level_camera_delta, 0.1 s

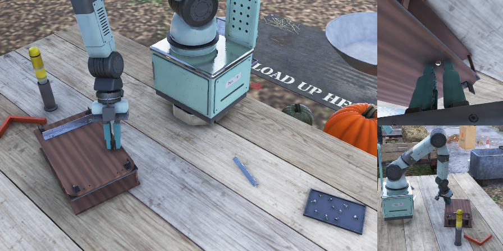R -221 778 817, 3 90 -43, 100 0 7, 14. Camera 871, -1 66 75, 100 1 0

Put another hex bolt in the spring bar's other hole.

R500499504472500498500
